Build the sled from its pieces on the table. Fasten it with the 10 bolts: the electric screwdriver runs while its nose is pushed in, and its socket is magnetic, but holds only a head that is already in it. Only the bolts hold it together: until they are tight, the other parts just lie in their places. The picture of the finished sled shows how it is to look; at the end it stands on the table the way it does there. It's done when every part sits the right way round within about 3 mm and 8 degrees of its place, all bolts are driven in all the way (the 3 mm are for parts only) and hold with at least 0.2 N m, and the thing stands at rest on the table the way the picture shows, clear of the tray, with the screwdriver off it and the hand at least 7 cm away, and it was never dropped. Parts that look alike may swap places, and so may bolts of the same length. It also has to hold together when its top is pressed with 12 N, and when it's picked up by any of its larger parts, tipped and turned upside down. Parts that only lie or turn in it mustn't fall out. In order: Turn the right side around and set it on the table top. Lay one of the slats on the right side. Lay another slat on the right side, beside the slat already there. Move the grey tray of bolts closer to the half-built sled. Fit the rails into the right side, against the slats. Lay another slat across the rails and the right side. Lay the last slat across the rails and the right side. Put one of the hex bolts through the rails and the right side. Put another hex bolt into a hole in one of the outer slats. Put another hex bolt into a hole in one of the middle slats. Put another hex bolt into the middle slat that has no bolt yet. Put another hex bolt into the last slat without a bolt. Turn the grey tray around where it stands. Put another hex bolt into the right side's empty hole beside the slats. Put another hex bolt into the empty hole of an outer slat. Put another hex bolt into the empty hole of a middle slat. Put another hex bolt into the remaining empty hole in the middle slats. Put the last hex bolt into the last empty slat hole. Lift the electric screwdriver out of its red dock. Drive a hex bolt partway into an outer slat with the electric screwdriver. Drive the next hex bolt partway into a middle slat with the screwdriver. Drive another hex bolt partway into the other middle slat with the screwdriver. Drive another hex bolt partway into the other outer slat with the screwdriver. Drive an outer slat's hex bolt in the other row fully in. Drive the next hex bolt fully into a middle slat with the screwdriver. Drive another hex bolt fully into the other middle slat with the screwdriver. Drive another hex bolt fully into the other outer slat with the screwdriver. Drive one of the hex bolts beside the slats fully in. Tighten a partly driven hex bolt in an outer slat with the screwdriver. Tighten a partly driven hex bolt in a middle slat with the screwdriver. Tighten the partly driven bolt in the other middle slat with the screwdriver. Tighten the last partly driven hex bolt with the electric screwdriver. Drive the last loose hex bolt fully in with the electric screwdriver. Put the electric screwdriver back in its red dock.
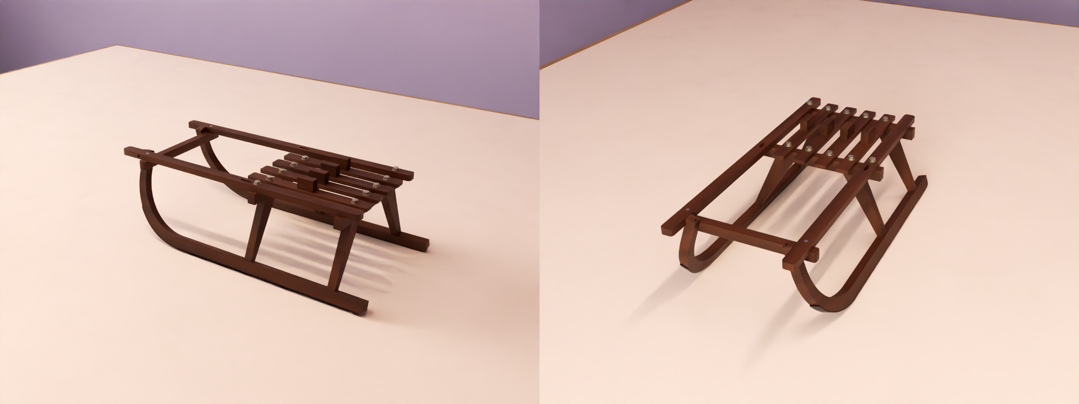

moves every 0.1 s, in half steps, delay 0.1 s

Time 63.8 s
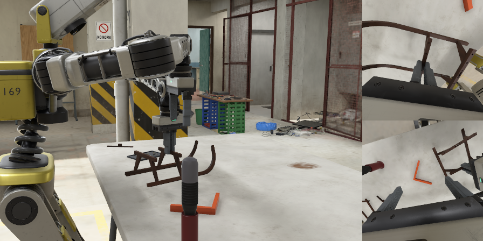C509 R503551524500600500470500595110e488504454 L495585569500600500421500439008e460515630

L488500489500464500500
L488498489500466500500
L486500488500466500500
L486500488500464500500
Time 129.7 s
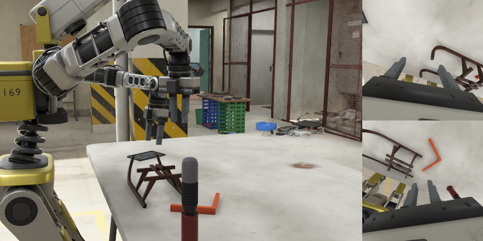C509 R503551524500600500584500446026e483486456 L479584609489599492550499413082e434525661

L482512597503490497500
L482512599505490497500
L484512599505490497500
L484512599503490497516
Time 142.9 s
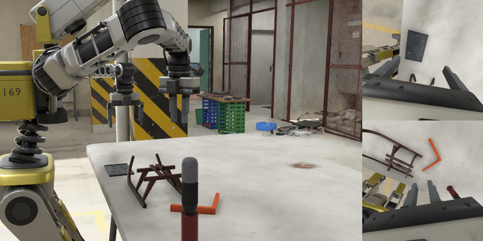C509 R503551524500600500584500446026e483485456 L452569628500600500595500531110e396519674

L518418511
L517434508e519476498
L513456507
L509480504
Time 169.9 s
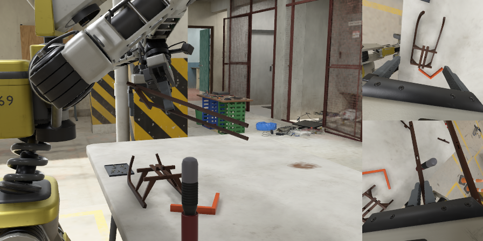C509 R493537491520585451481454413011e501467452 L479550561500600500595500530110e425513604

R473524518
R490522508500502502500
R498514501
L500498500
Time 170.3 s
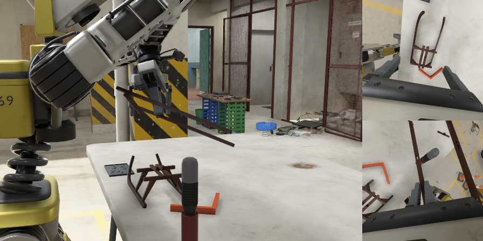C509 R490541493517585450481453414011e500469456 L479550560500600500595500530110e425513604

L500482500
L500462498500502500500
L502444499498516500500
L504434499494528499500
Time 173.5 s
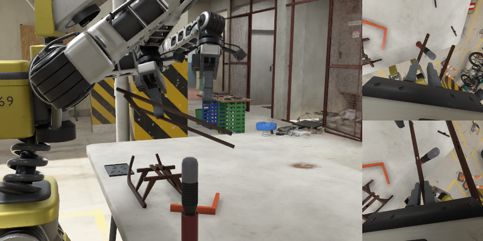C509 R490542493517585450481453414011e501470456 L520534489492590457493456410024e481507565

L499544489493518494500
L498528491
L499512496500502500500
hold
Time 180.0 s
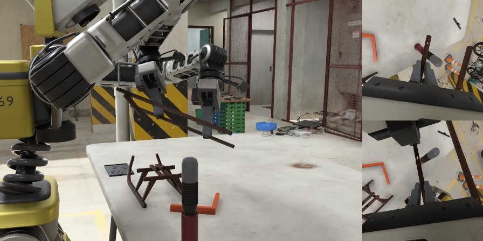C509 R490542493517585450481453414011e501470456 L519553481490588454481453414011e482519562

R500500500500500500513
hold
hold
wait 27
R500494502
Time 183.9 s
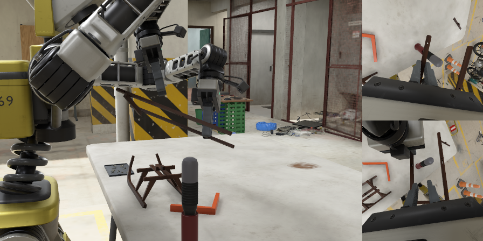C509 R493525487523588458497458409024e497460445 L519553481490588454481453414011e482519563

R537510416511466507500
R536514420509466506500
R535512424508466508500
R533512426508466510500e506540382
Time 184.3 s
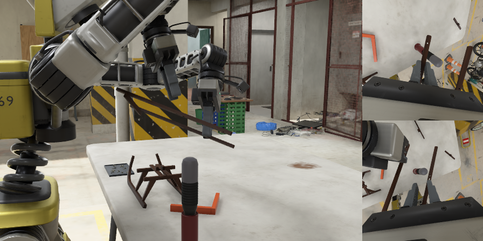C509 R501527468527592472523466409024e504463419 L519553481490588454481453414011e482519563

R532512428508468510500
R530512429506468508500
R530512429506466510500
R530512429505466512500
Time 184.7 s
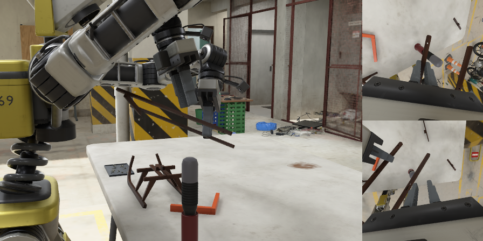C509 R508530452526595485548474416024e504474392 L519553481490588454481453414011e482519563

R532512430503466511500
R532512428503466511500
R532514428503466511500
R533514426501466511500
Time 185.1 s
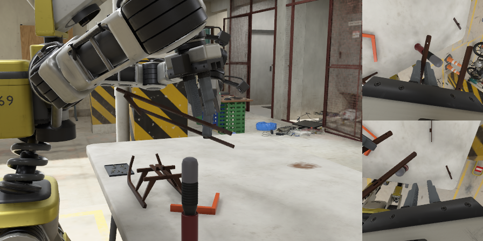C509 R516534435519598496572483433024e493495367 L519553481490588454481453414011e482519563

R533514426501466511500
R533514424501466513500
R534516420499466512500
R537520418499468512500
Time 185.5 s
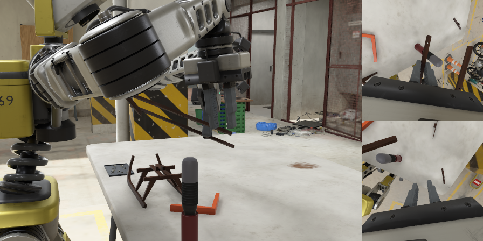C509 R523536420511599500587491451024e485504360 L519553481490588454481453414011e482519563

R534530420498468510500
R529540433498470510500
R520546453496478507500
R513544472497484505500
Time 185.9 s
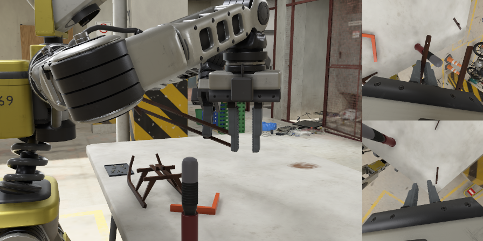C509 R529544404502600501596498471024e478510356 L519553481490588454481453414011e482519563

R507534487499488504500
R501524496
hold
L500494502502502499500
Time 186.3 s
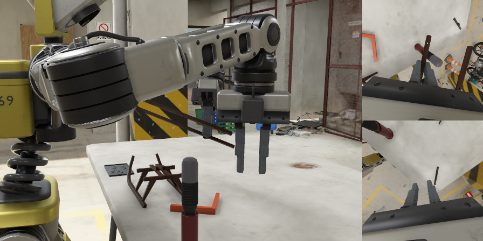C509 R530551401500600500598500478024e477512355 L519553481490588454481453414011e482519563

L499478504502504499500
L496468517503510497500
R500500500500498500500 L488474549506518491500
L481490576509522490500
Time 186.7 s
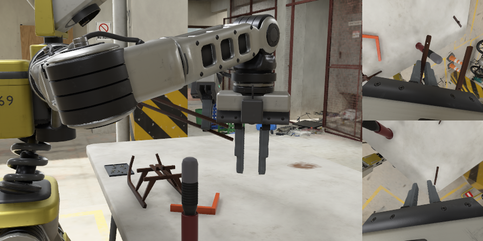C509 R530551401500600500598500478024e477512355 L518548484490590457475456414011e482517563

L476514587509526488500
L476532587508530485500
L477540583508530483500
L480538582508530483500
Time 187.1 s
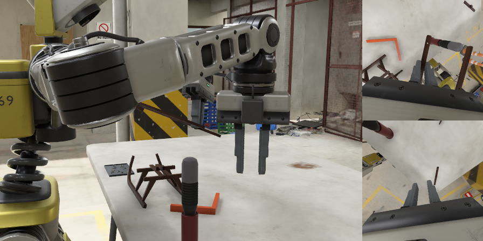C509 R530551401500600500598500479024e477512355 L513552503492593465453465419011e475517575

L480538580508530483500
L481536578506530483500
L481538578504530483500
L481538578502530482500
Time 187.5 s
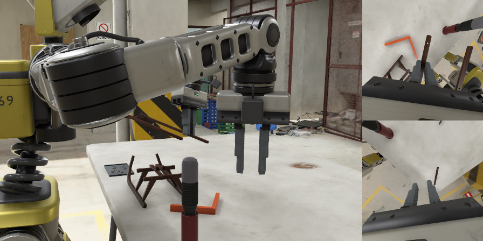C509 R530551401500600500598500479024e477512355 L509560520498596471431477431011e463521587

L478538579502530484500
L480540582500530484500
L479544583498530481500
L480548580498530483500
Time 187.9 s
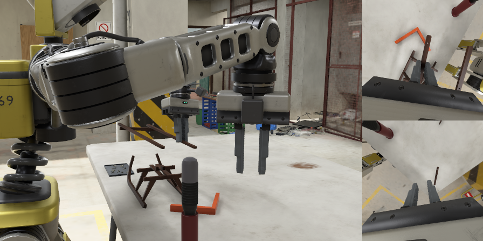C509 R530551401500600500598500479024e477512355 L504569538504596471415488449011e447524597

L483556568499526485500
L488562550499522487500
L493558529498516491500
L497548514499510494500
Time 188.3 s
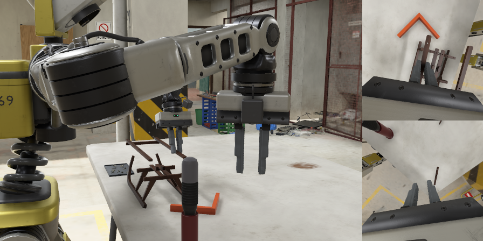C509 R530551401500600500598500479024e477512355 L501583552509594468406498467011e431528601

L499536504499506496500
L500522502
L500510500
L500502500
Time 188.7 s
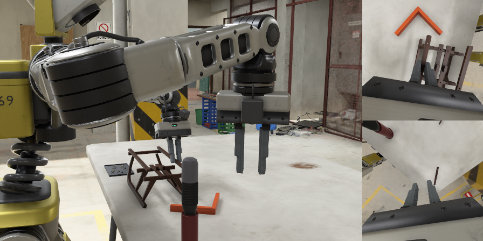C509 R530551401500600500598500479024e477512355 L501589553510594467405500469011e430530601

hold
hold
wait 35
L498506500e502494500
L498512501
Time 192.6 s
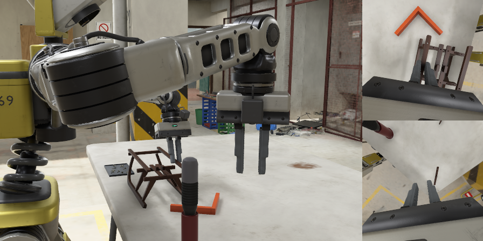C509 R530551401500600500598500479024e477512355 L501589553510594467405500469011e430529601

L500514502
L500514502
L500512500
L500510500
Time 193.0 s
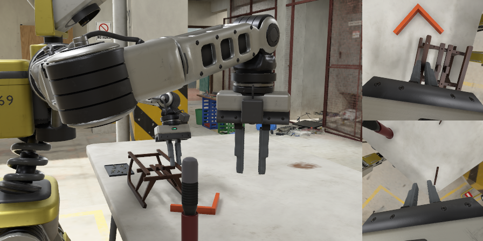C509 R530551401500600500598500479024e477512355 L500592553510594467405500469011e430530601

L500506502
L499504504
hold
hold
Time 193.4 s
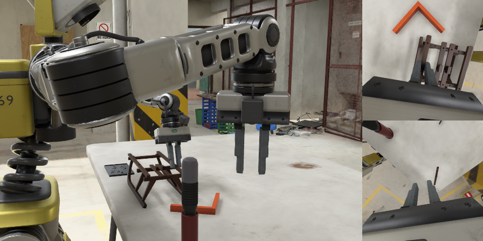C509 R530551401500600500598500479024e477512355 L500593553510594467405500469011e430530601

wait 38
L500502500
L500504500
L500504500
L500504500
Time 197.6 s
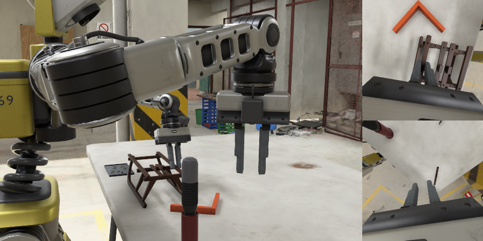C509 R530551401500600500598500479024e477512355 L500594553510594467405499469011e430530601

L500504500
L500504500
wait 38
L500504500500500500514
L500504500500500500510
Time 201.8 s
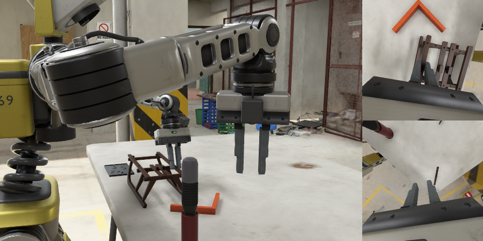C509 R530551401500600500598500479024e477512355 L500594553510594467405500469011e430531601

hold
hold
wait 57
R500498500 L500498500
R503484503499504498500 L500486500
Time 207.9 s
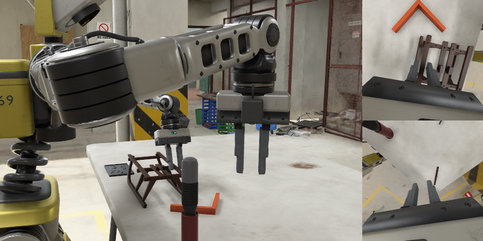C509 R530551401500600500598500479024e477512355 L500595553510594467405500469021e430531601

R507470506499506498500 L498468500
R523480524499512498500 L496446499506500501500
R546504548499518496500 L493426496514500503500
R557534560499522496500e558470533 L491412494519500507500
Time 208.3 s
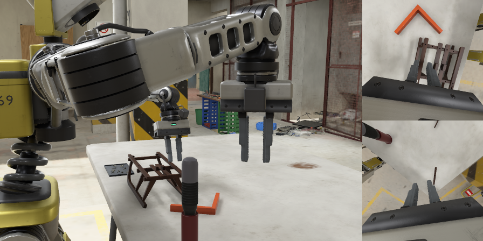C509 R536547407502600499595497470024e484508358 L499583553509596472405500469021e430527602

R557556560498524493500 L490404491525500508500
R556566557498528493500 L490404491527500509500
R554570557498530493500 L490408491525500508500
R556568557496530491500 L491420494520500509500
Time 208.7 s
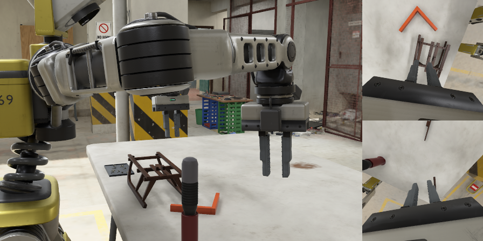C509 R547559418505600496588494454024e494504365 L497565551504599488405501469021e437521601

R555568559496530491493 L493432494517502506500
R557568560498530493500e563502569 L495452495511500505500
R558568558496530493500 L497472497505500503500
R556570557496528493500 L498490500
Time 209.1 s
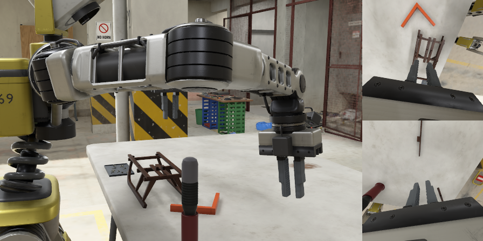C509 R559574431509599491575487435017e508505379 L496551550500600499405500469021e445515599

R554572555496528493500 L498498500
R551574545495526495500
R545578536495522495500
R532576520497518495500
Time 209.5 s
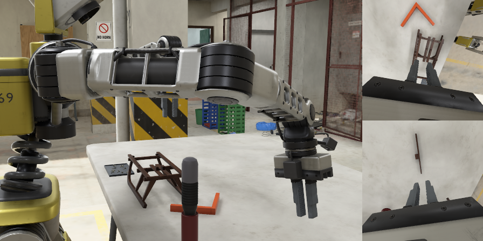C509 R571590442510598485560482422017e519511397 L496551550500600500405500469021e445514599

R521568505499512498500
R511550497499508498500
R505534497 L500500498502500500500
R503518497 L500500500
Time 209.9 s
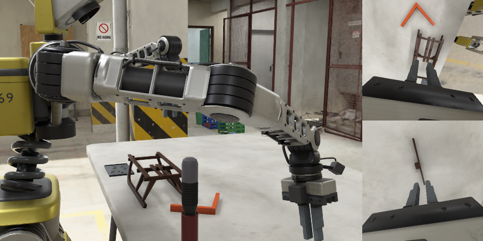C509 R575603443511598483553480417017e521520407 L496551550500600500405500469021e445514598

L500500500500500500500
R500500500
L500500500
hold
hold
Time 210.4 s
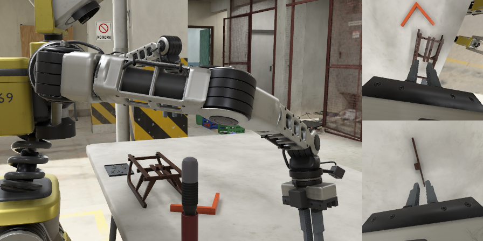C509 R575604443511598483553480417017e521520407 L496551550500600500405500469021e445514598

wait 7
R500504500
R501516496
R501526494
R502528492
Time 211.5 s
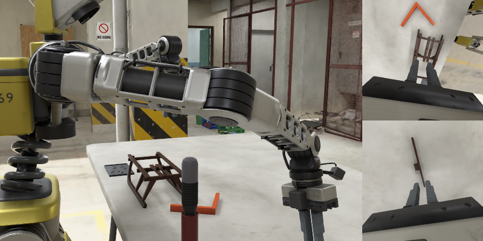C509 R575606443511598483553480417017e521521408 L496551550500600500405500469021e445514598

R501526494
R501524494
R501522496
R503518497
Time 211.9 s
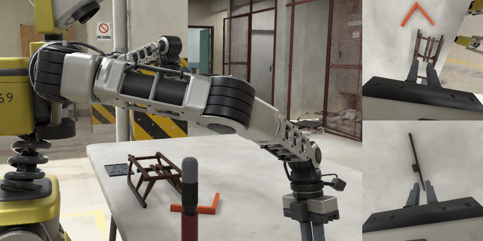C509 R575612441511598483553480417017e521525409 L496551550500600500405500469021e445514598

R503514497
hold
hold
R500500500500500500483
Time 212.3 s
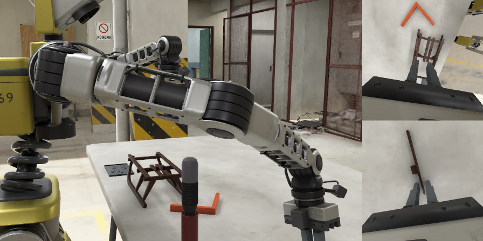C509 R576615441511598483553480418017e521526410 L496551550500600500405500469021e445514598

R500500500
hold
hold
hold
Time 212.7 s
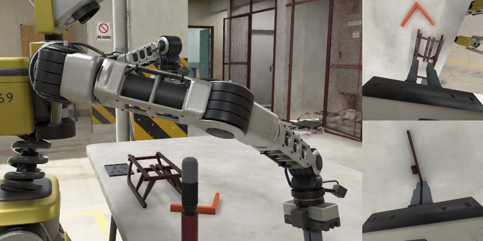C509 R576614441511598483553480418004e521526410 L496551550500600500405500469021e445514598

hold
hold
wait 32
R500492500 L500492500497502497500
R500476500 L500478498491506494500
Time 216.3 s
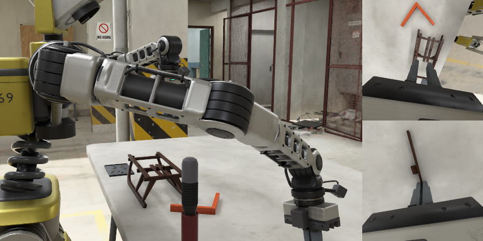C509 R575614441511598483553480418004e521526409 L496550550500600500405500470021e445513599

R497456503502502499500 L508468494486510488500
R494438509506504499500 L520468484482512483500
R482428522515506499500 L528480478478514482500
R465428543520506501500 L531498475476516482500
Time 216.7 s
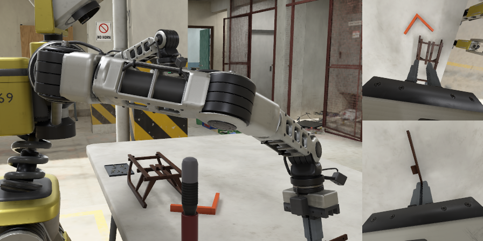C509 R575605442511598485551481416004e521521406 L498545548508599490403506476021e442513600

R453436558523508499500 L533510475476516482500
R448448569525510500500 L532514477476516482500
R445456573527510500500 L530514477476516482500
R442458576529512499500e493484480 L530514477475514484500
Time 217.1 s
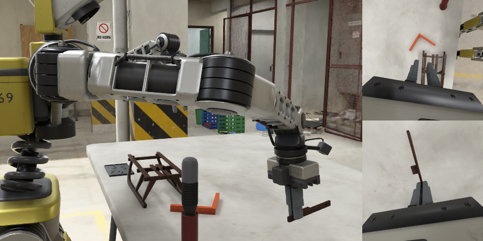C509 R565591454512599501546495411004e519515398 L505546543519594470402515486021e440517600

R440460578532512497500 L530514477475514484508
R438462575532512497500 L529514476475516484500
R440462576532512496500 L531514475473516485500
R438462575532512496500 L531516475473516485500
